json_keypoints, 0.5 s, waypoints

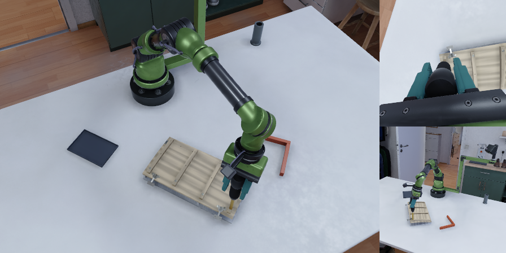R 574 5 189, 16 -24 -96, -81 -58 1, 39. Camera 854 -260 967, -53 26 -81, 45 90 0
{"arm": {"points": [555.2, 33.5, 303.6, 597.8, 21.6, 188.3, 550.1, -12.4, 189.1]}}

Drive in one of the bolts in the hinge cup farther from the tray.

{"arm": {"points": [552.1, 31.8, 301.8, 580.3, 9.0, 186.9, 563.9, -2.6, 187.0]}}
